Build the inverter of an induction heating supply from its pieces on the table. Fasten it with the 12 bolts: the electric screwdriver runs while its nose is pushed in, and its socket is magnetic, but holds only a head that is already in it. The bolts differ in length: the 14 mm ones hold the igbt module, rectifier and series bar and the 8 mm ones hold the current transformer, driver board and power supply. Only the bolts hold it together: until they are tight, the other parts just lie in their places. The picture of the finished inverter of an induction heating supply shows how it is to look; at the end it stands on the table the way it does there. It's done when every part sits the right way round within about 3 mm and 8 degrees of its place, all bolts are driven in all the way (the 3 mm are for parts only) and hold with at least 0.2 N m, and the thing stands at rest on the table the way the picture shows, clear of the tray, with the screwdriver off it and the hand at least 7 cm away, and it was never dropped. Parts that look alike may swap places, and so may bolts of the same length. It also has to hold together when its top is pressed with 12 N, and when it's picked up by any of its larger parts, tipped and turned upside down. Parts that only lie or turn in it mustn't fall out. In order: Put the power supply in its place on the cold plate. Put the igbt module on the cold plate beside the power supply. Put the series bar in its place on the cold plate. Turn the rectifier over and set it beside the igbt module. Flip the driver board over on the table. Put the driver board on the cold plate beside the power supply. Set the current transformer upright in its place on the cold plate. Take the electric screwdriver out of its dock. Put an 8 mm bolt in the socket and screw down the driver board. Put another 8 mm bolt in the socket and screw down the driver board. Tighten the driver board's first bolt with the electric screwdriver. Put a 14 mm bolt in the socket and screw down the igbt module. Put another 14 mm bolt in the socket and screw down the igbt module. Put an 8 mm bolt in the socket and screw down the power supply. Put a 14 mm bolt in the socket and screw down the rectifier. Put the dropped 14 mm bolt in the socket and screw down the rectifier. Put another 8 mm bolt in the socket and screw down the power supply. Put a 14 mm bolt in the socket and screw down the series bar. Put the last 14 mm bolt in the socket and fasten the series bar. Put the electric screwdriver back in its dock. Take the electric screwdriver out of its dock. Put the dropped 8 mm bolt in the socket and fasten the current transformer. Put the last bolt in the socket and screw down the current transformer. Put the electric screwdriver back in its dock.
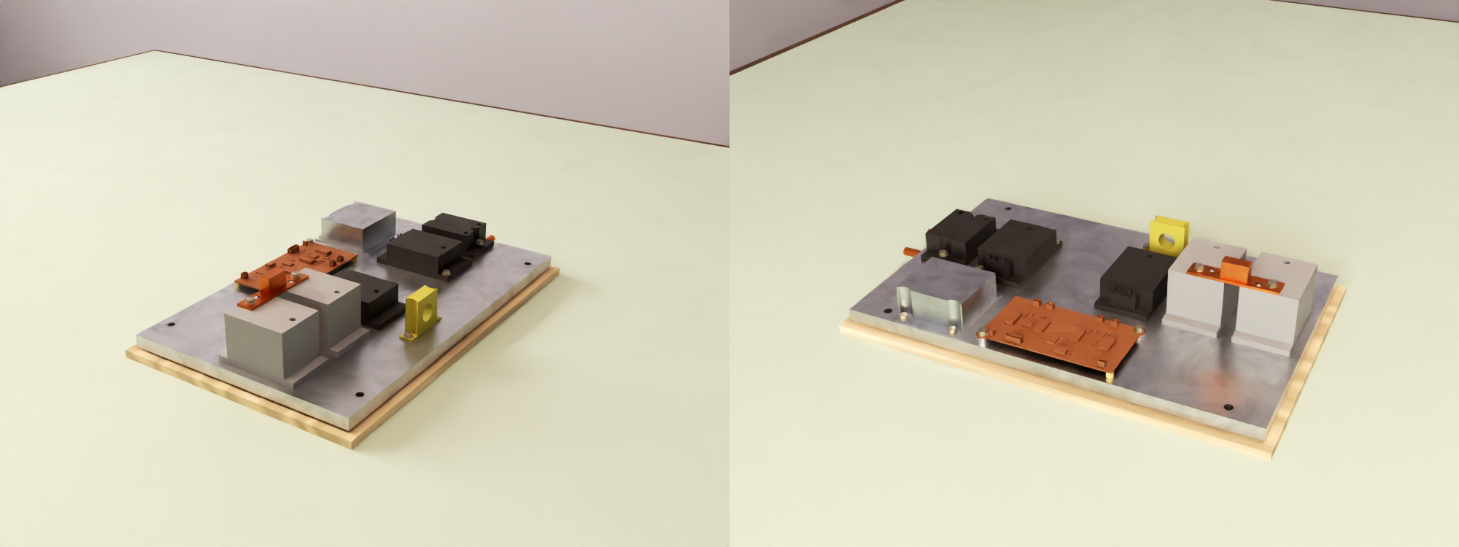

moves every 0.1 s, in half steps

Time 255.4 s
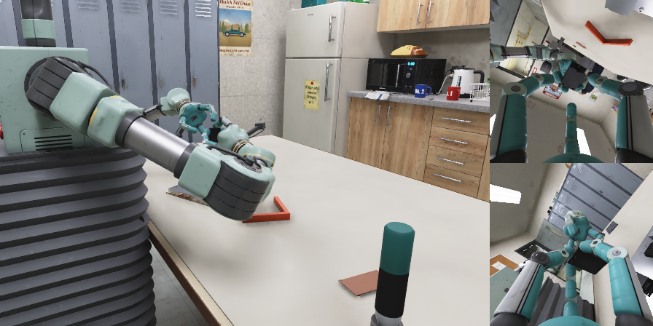C516 R480550515451477584489597520020t500496645i521511646m477512646e496555396 L470554529548526416532583545061t500539647i533481646m466481647e378563591

R498498499495498507500t499504498 L490494508509506484500
R498498499494496513500t499504498 L483490517515508472500
R498498499491496516500t499504498 L478488521522512462500
R500498500488494524500t499504498 L477486526526514452500
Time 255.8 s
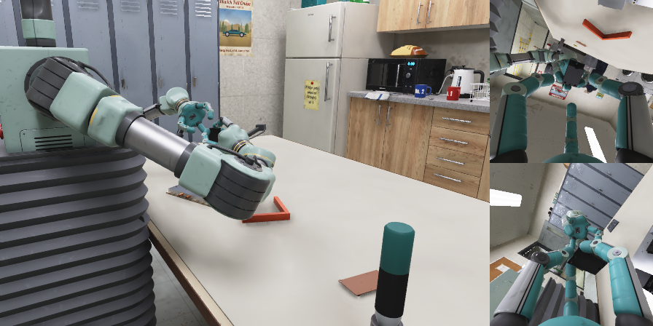C516 R480551515451477584483597516020t500496645i521512645m477512646e496554396 L468553531548526416544576548061t500539647i533481646m466481647e375563592

R499498502485492528500t499504498 L478488521528516449500
R500500500483490532500t499504498 L484492513528514454500
R502500501481490533500t499504498 L493496500521512463500
R502500501481492533500t499503498 L503500485514508476500
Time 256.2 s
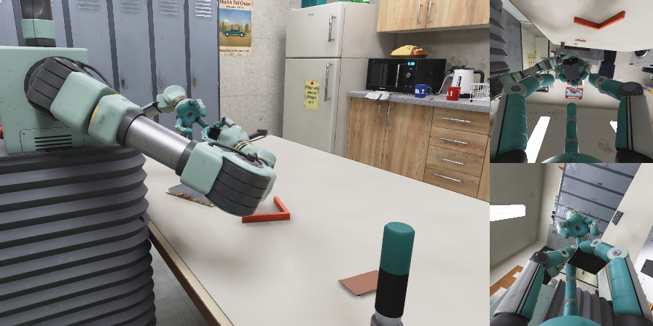C516 R480551515451477584467594507020t500496645i521512645m477512646e497553396 L466552534548526416565554554061t500539647i533481646m466481647e373562593

R502500501483492532500t499503498 L511504474508506486500
R500498500485492528500t499504498m522495491 L515506469
R500498500487494522500t499504499 L513506470
R498498499490496518500t499504499e508488506 L509504477
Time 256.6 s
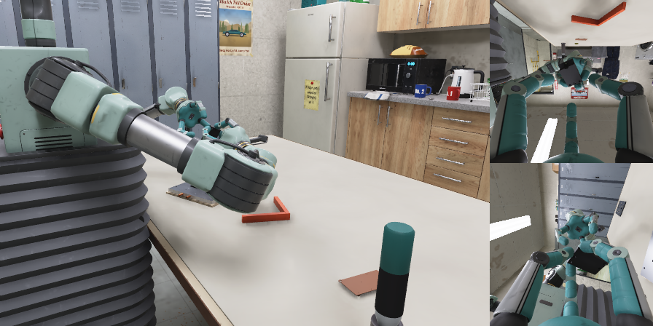C516 R480551515451476584452588497020t500496645i521512645m477512646e498552397 L468553530547526416569548554061t500539647i533481646m466481647e376563592

Rt499504498i479496491 L504502483
R498498499497498505500t499504498
Rt499504498 L501498496
Rt499503498
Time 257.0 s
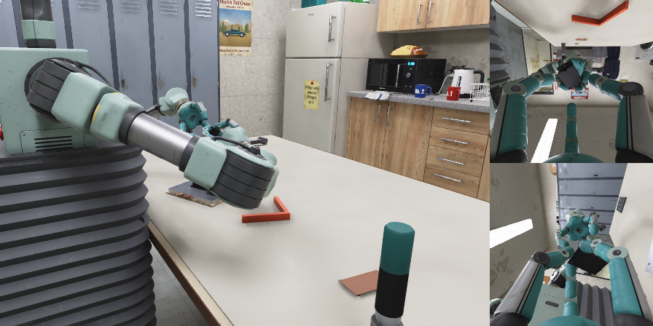C516 R480551515451477584448585494020t500496646i521512645m477513646e499550397 L469554528547526416569548554061t500539647i533481646m466481647e377564591

Rt499503498
Rt499503498
Rt499504498
Rt499504498
Rt499503498
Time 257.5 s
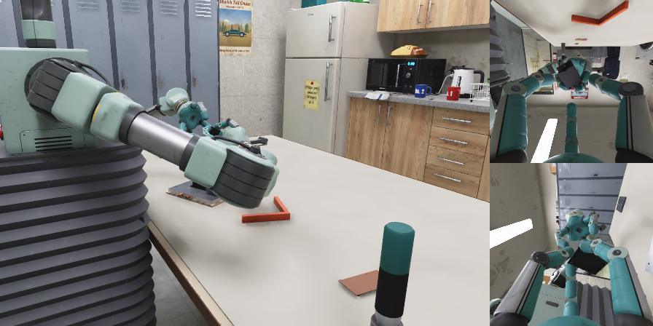C516 R480551515451477584448585493020t500496645i521512645m477513646e499550397 L469554528547526416569548554061t500539647i533481646m466481647e377564591

Rt499503498
Rt499503498
Rt499504498
Rt499504498
Rt499503498
Rt499503498m522495490
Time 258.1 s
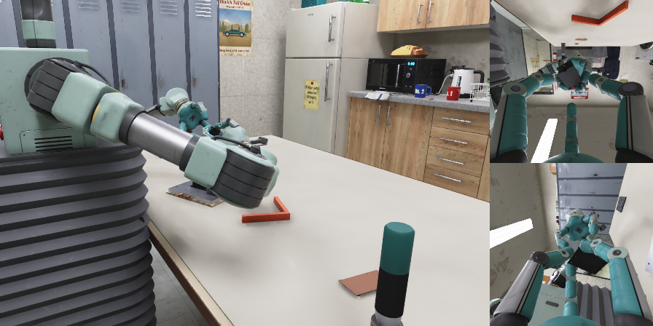C516 R480551515451477584448585493020t500496645i521512645m477513646e499550397 L469554528547526416569548554061t500539647i533481646m466481647e377564591

Rt499503498
Rt499503499
Rt499503499
Rt499504498
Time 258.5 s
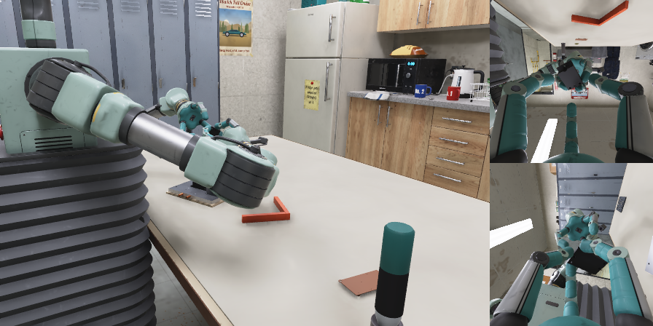C516 R480551515451477584448585493020t500496645i521512645m477512646e499550397 L469554528547526416569548554061t500539647i533481646m466481647e377564591

Rt499504498
Rt499504498
Rt499503498
Rt499503498
Rt499503498
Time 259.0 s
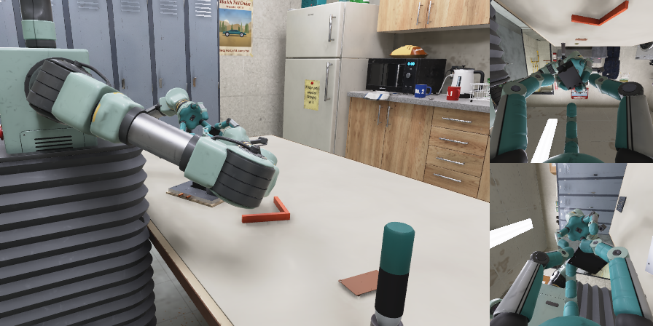C516 R480551515451477584448585493020t500496645i521512645m477512646e499550397 L469554528547526416569548554061t500539647i533481646m466481647e377564591

Rt499503499
Rt499503499 L500498497
Rt499504498 L502500494
Rt499504498m522494490 L504502488
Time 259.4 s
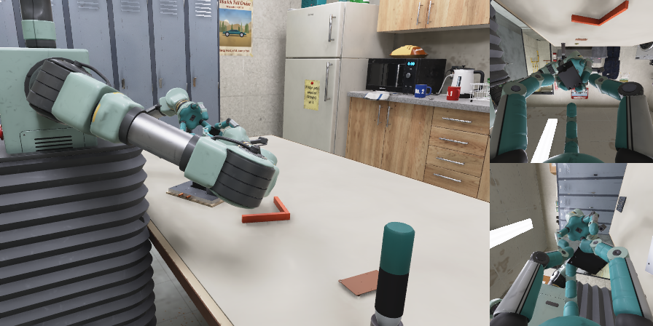C516 R480551515451477584448585493020t500496645i521512645m477512646e499550397 L469554528547526416569548554061t500539647i533481646m466481647e377564591

Rt499504498 L508506481500500497500
Rt499503498 L512508476
Rt499503498 L511508474500502497500
Rt499503498 L513508475
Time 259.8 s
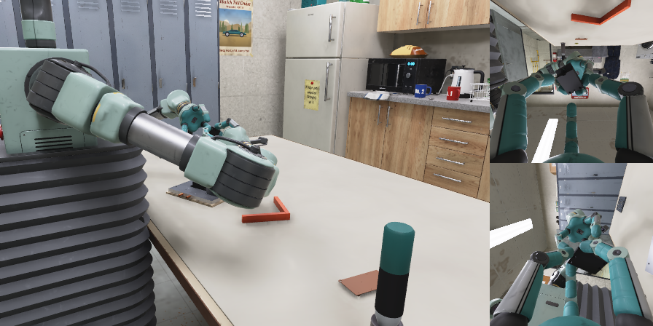C516 R480551515451477584448585493020t500496645i521512645m477512646e499550397 L471555525547525416570548553061t500539647i533481646m466481647e379566590

Rt499504499 L512504476
Rt499504499 L511504478
Rt499504498 L509502480
Rt499504498 L507502480
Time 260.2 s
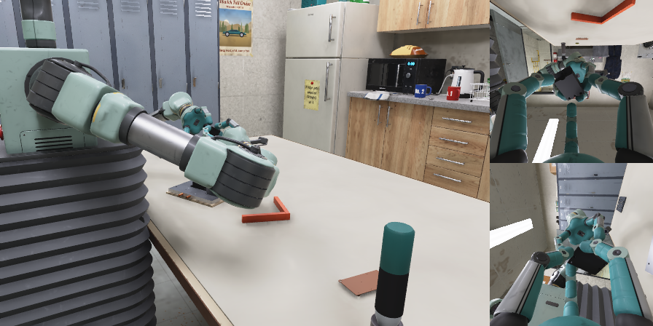C516 R480551515451477584448585493020t500496645i521512645m477512646e499550397 L473556521547525415571547553061t500539647i533481646m466481647e382567588

Rt499504498 L506500485
Rt499503498 L502500490
Rt499503498
Rt499503498
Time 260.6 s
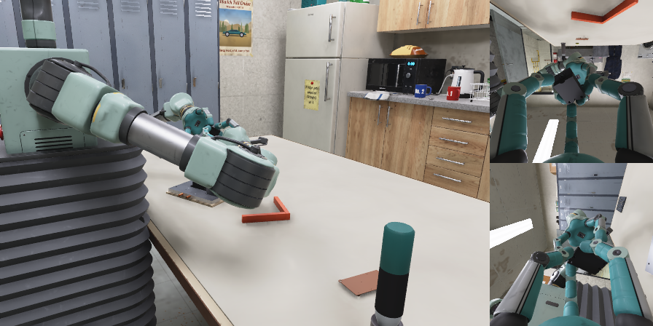C516 R480551515451477584448585493020t500496645i521512645m477512646e499550397 L474557519547525415571547553061t500539647i533481646m466481647e383568587

Rt499504498
Rt499504498 Lt500495500i496503500m505502500
Rt499504498
Rt499504498 Lt500495500m505502500
Rt499503498 Lt500495500i496502500m500500499
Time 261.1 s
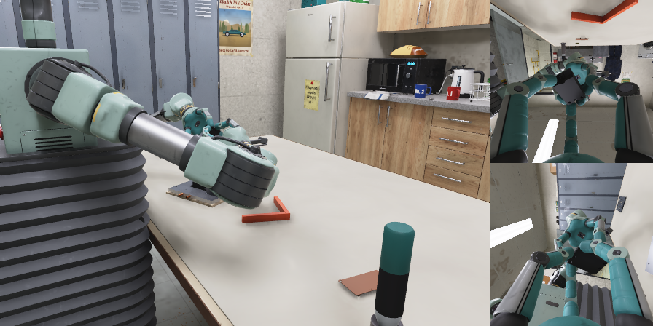C516 R480551515451477584448585493020t500496645i521512645m477512646e499550397 L474557519547525415571547553053t500534647i530483646m470483647e383568587

Rt499503498 L498498499t500495500i496502500m499500500
Rt499503498 Lt500495500i496502500
Rt499504498 Lt500495500i501499500
Rt499504498 Lt500495500i501499500
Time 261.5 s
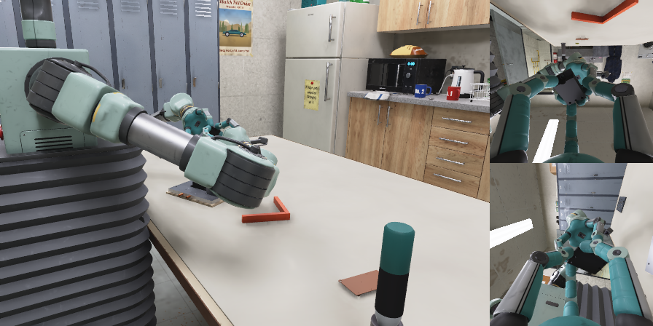C516 R480551515451477584448585493020t500496645i521512645m477512646e499550397 L474557519547525415571547553047t500528647i528484647m469483647e383568587

Rt499504498 Lt500495500
Rt499504498 Lt500495500
Rt499504499 Lt500495500
Rt499504499 Lt500495500
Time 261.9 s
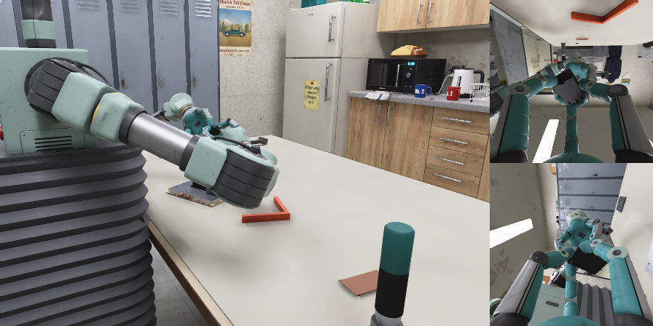C516 R480551515451477584448585493020t500496645i521512645m477512646e499550397 L474557519547525415571547553044t500522647i529483647m469483647e383568587

Rt499504498 Lt500499499i498501499m502501499
Rt499504498 Lt500496498i493504498m507504498
Rt499504498 Lt500493496i489507496m512506496
Rt499503498 Lt500491496i488507496m513507496
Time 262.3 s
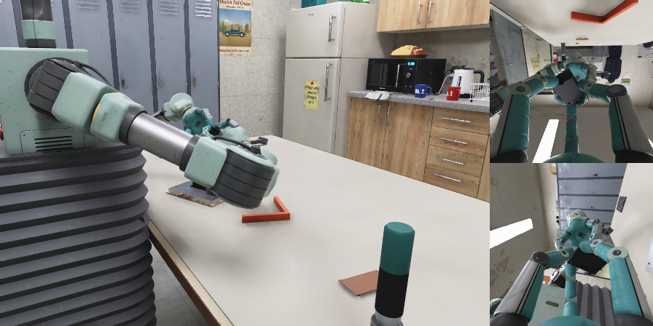C516 R480551515451477584448585493020t500496645i521512645m477512646e499550397 L474557519547525415570547553039t500519646i527485646m472485646e383568587

Rt499504498
Rt499504498 Lm511505497
Rt499504498
Rt499504498
Rt499504498m522495490
Rt499504498
Rt499504498
Rt499504498
Rt499504498
Rt499504498
Rt499504498
Rt499504498 Lm511505496
Rt499504498
Rt499504498
Rt499503498
Rt499503498
Rt499503498
Rt499504498
Rt499504498
Rt499504498
Rt499502499i486496495m515495494
Rt500501500i496499499m505499499
Rt500499500i501500500m499500500
Rt500498500i502501500m498501500
Rt500496500i502502500m498502500
Rt500494500i503502500m497503500
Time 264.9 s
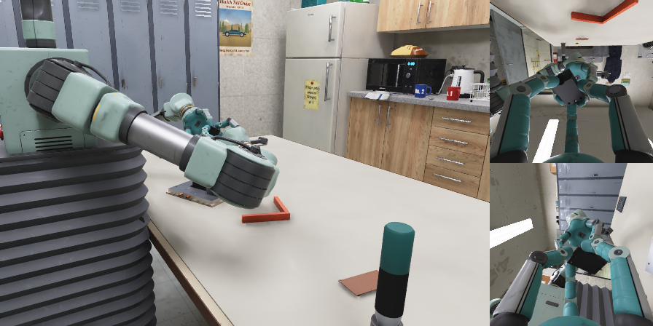C516 R480551515451477584448585493026t500494645i523513646m474513646e499550397 L474557519547525415570547553038t500519646i527485646m472485646e383568587

Rt500477501i511507500m489508500
Rt500477501i510506500m489508500 Lm511506496
Ri506504500m493505500
Rt500493500i499500500m500501500
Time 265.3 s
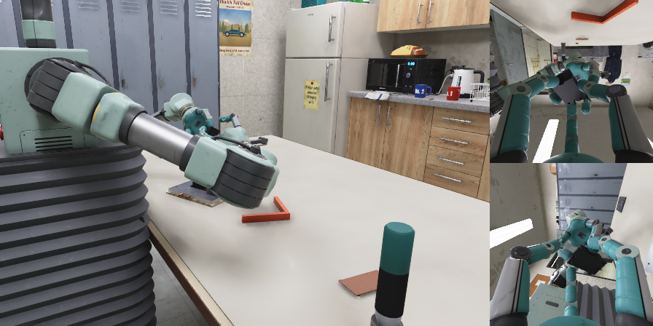C516 R480551515451477584448585493057t500470647i533519646m464521646e499550397 L474557519547525415571547553038t500519646i527486646m472485646e383568587

Rt500497500i496498500m504498500
R499498494i496497500m505497500
R504500488m506496500 Lt500493497
R509502480m505497500
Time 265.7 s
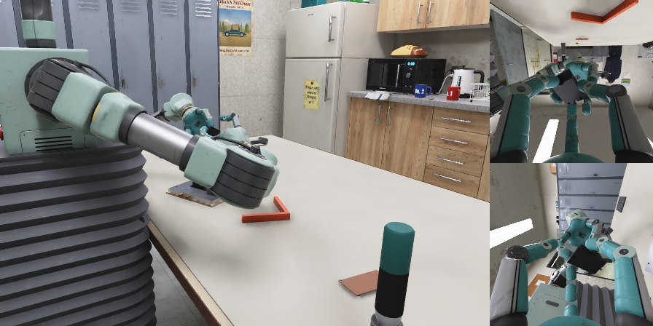C516 R481551515451477584448585493052t500468647i529516646m469518646e499550397 L474557519547525415571547553038t500519646i527486646m472485646e383568587

R515504472
R520506461498500499500 L498498499502500497500
R526506450494500498500 L497500498506502495500
R529504442489500495500 L496502499516506487500
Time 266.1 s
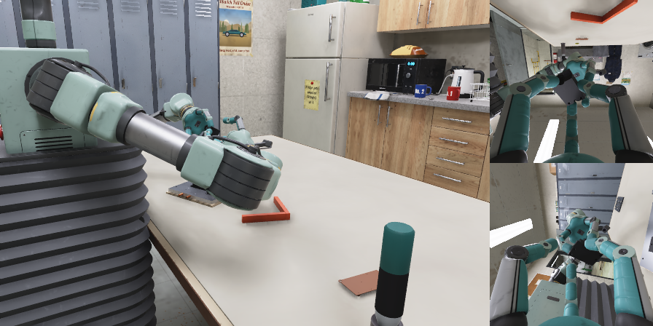C516 R484553509451478584448585493049t500468647i529516646m472516646e498549392 L474557519547525415571546553038t500519646i527486646m472485646e383568587

R528498436480500491500 L493504500527510480500
R527490434472500485500 L490508500538516470500
R525484432462500481500 L488512499548520463500
R524478431453498477500 L486514500557526457500
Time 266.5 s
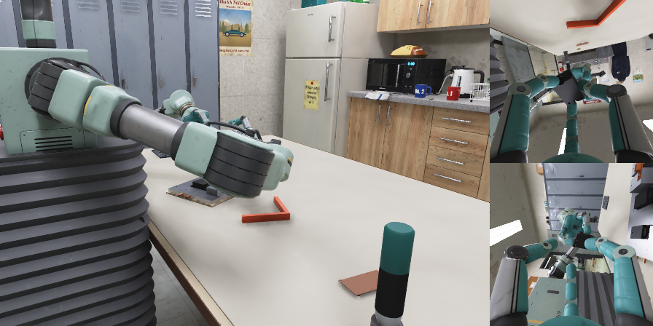C516 R488553500450489586453587483049t500467647i529516646m472516646e497539383 L473559519545532417578530554038t500519646i527486646m472485646e384564589

R524472431445498474500e494374449 L486516500563532452500
R524468431442500471500 L484516501564536450500e520456517
R524468431441502469500e486378464 L484516501566540451500
R524472431441502469500 L483520500564544454500e527460517
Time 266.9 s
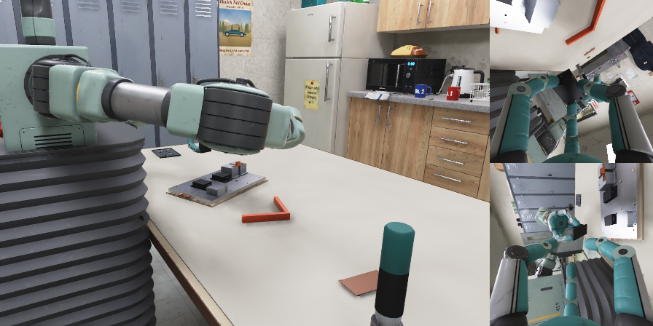C516 R493550488451525584467583455049t500467647i529516646m472516646e496520374 L471563519542550424590486540038t500519646i527486646m472485646e386557592

R523466433440502470500e484394481 L484516501563548456500
R523470433440502470500 L484520501561550458500
R524468434440502470500 L486516502560554459500
R524468434441502469500 L484516501559556461500
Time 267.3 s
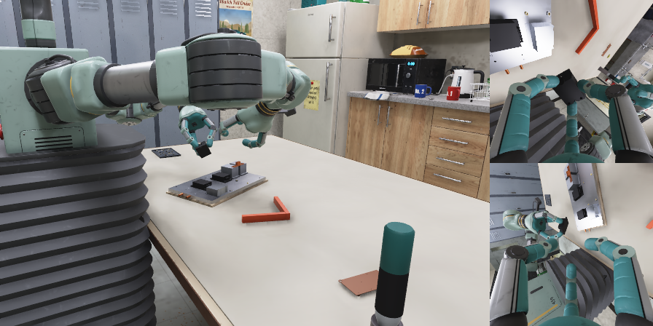C516 R496546478458554573477572434049t500467647i529516646m472516646e493505371 L469566520537564432590459510038t500519646i527486646m472485646e391549595

R523470436440504467500 L483516500560560464500
R522470434440504467500 L483518500557562467500
R520470436440504467500e489414526 L486518500556564469500
R520470436441504469500 L486518500554568472500
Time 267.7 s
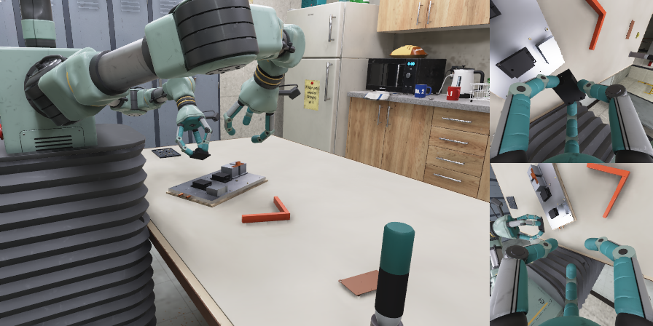C516 R501543466472583549487547413049t500467647i529516646m472516646e490492372 L466570520530578446574445461038t500519646i527486646m472485646e396541595

R519470438441504469500 L486518500554570475500
R518470439443504470500e492430536 L486518500552572478500
R516474443445502471500 L486518500550574481500
R516476450452502474500 L486518500548576484500
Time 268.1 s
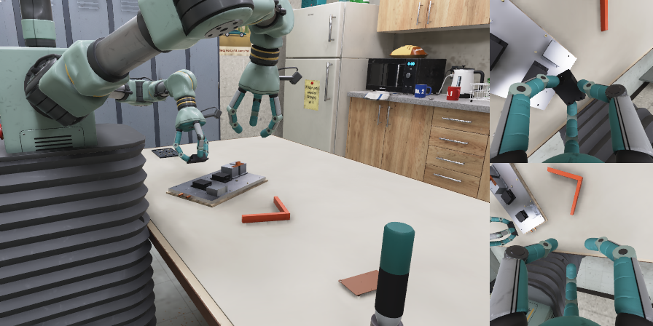C516 R505539455488597521490520403049t500467647i529516646m472516646e488481376 L464574521522589460544454423038t500519646i527486646m472485646e403532594

R513482458460502477500e497462532 L486520500545578488500
R509484470470502484500 L487520501545578492500
R505490479479500488500e506492519 L486520500542580495500
R501492488487500494500 L486518500541582497500t500493498
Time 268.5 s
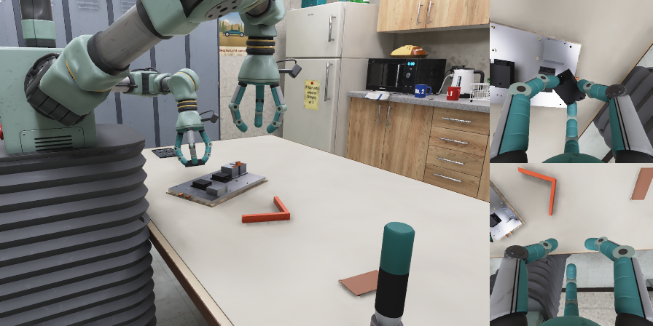C516 R508537449499600503490503401049t500467647i529516646m472516646e487476380 L462577521513596475504475403038t500519646i527486646m472485646e412523591

L486520500539582500500
L486522500535578502500i488506496
L487526501533572506500
L487530501527562507500
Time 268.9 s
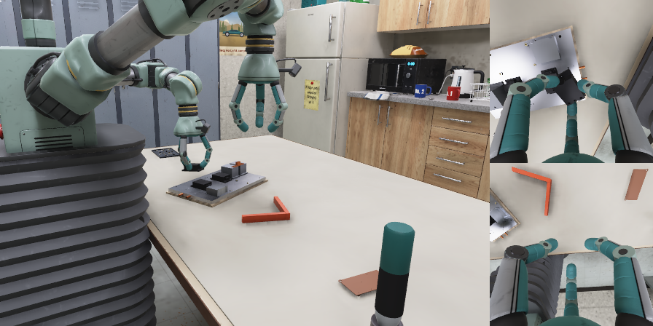C516 R508536448500600500490500400049t500467647i529516646m472516646e488476380 L460581521505600491462494408038t500519646i527486646m472485646e420515585

L489536502520550507500
L492544501514534505500
L494548501508522503500
L497548500
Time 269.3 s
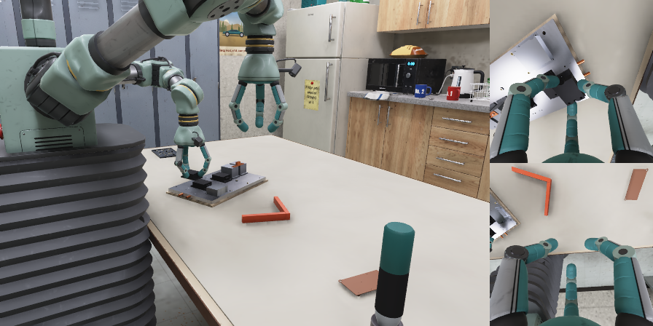C516 R508536448500600500491500400049t500467647i529516646m472516646e488476380 L459588522501600500442501419038t500519646i527486646m472486646e424514581

L497542500502506501500
L497532500
L497522500
hold
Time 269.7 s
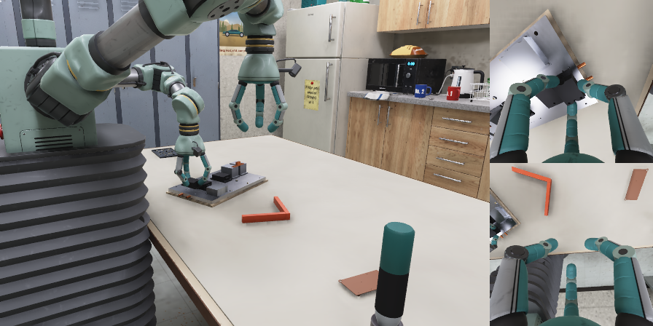C516 R508537448500600500491500400049t500467647i529516646m472516646e488476380 L459594522500600501439501421038t500519646i527486646m472486646e425518580

L497504500
hold
Li489506496
hold
Lt500493497
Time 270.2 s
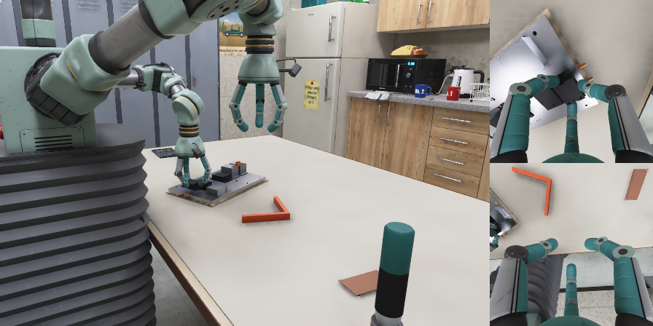C516 R508536448500600500491500400049t500467647i529516646m472516646e488476380 L459595522500600501439501420038t500519646i527486646m472486646e425518580

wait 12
Li488505496
hold
hold
Lm511505496
hold
hold
hold
hold
L497500500
L497504500
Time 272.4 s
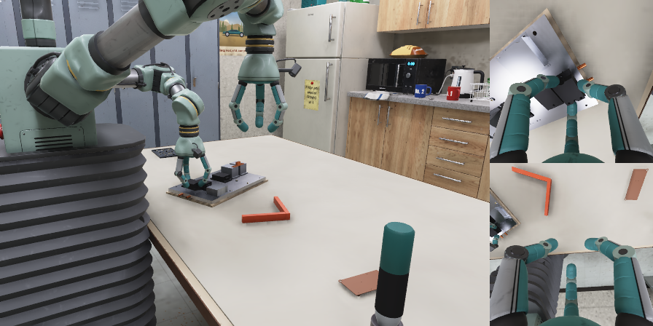C516 R508536448500600500491500400049t500467647i529516646m472516646e488476380 L459595522500600501439501420038t500519646i527486646m472485646e425518580

L497508500497498500500
L497510500
L497508500496498499500
L497504498
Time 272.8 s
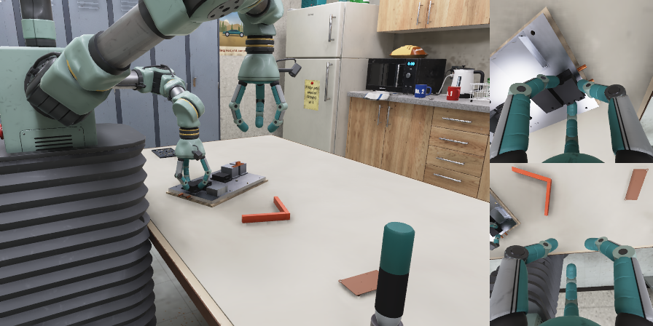C516 R508536448500600500491500400049t500467647i529516646m472516646e488476380 L459597522500600500440499420038t500519646i527486646m472485646e425520581

hold
hold
L497498500i489506496
hold
hold
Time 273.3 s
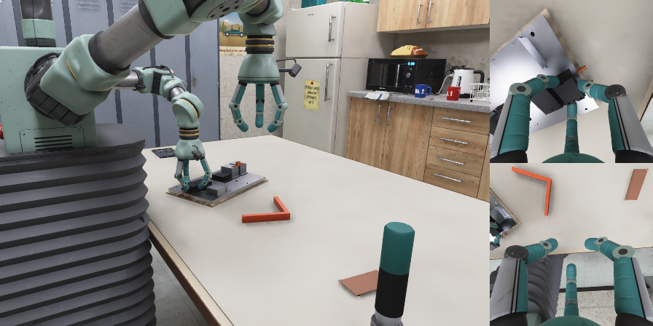C516 R508536448500600500491500400049t500467647i529516646m472516646e488476380 L459597521500600499440499420038t500519646i527486646m472485646e425520581

hold
hold
hold
hold
hold
hold
Li488505496
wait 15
L497500500
L497500500499500502500
L497502500
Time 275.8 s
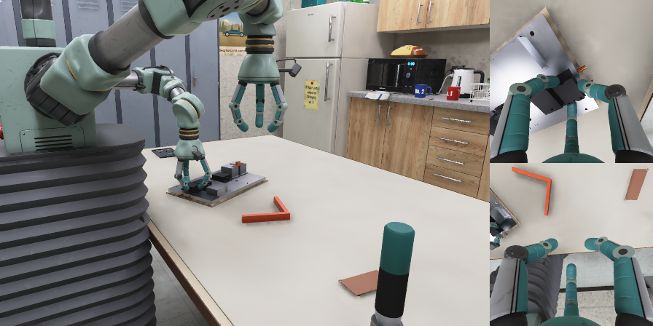C516 R508536448500600500491500400049t500467647i529516646m472516646e488476380 L459598522500600499440499420038t500519646i527486646m472485646e424521581

L497502500m511504497
L497502500
L497504500
Lm511505496
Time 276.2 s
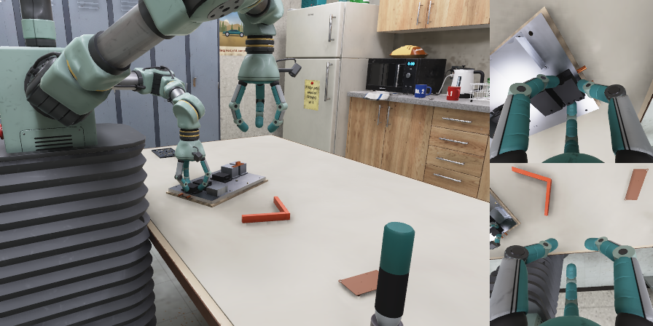C516 R508536448500600500491500400049t500467647i529516646m472516646e488476380 L459598522499600499440498420038t500519646i527486646m472485646e424521581

L497502500
hold
hold
hold
hold
hold
hold
hold
hold
hold
Lm511505497
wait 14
Lt501493497
Lt501493497
Lt500496498i492503498m507503498
Lt500499500i498501500m502501500
Lt500501500i501500500m499500500
Lt500502500i502499500m498499500
Lt500503500i503498500m497498500
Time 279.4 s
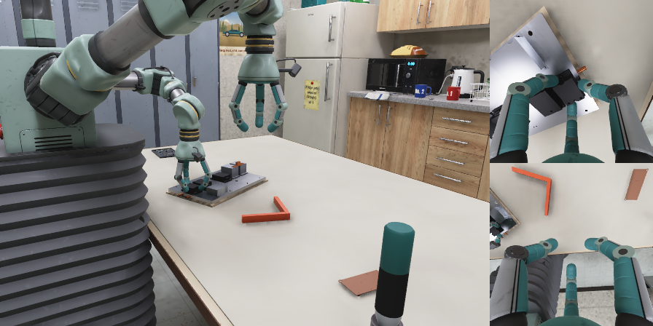C516 R508536448500600500491500400049t500467647i529516646m472516646e488476380 L459599522499600499440498420042t500521646i529485646m471484646e424521581

Lt500507500i504497500m495497500
Lt500515500i509494500m491494500
Li510493500m490493500
Lt500509500i509493501m491493501
